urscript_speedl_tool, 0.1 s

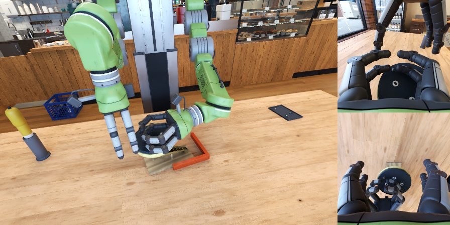R -147 272 340, 0 100 0, -40 0 92, 126, tips 18 -74 146, 18 74 147, -18 74 147, -18 -74 147. L -95 286 326, -91 14 -38, -39 0 92, 11, tips 18 14 131, 18 -14 131, -18 -14 131, -18 14 131. Base. Camera 437, -4 53 85, 100 7 0

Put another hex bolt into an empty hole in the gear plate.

speedl(in_tool([0.000, 0.000, 0.000, 0.00, 0.00, 0.00]), a=5) # right
rq_move(0) # right
set_thumb([0.000, 0.000, 0.000]) # right
set_index([0.000, 0.000, 0.000]) # right
set_middle([0.000, 0.000, 0.000]) # right
set_ring([0.000, 0.000, 0.000]) # right
speedl(in_tool([0.056, 0.003, -0.066, 0.00, 0.00, 0.00]), a=5) # left
rq_move(231) # left
set_thumb([0.000, 0.000, 0.000]) # left
set_index([0.000, 0.000, 0.000]) # left
set_middle([0.000, 0.000, 0.000]) # left
set_ring([0.000, 0.000, 0.000]) # left
set_base([0.000, 0.000, 0.00])
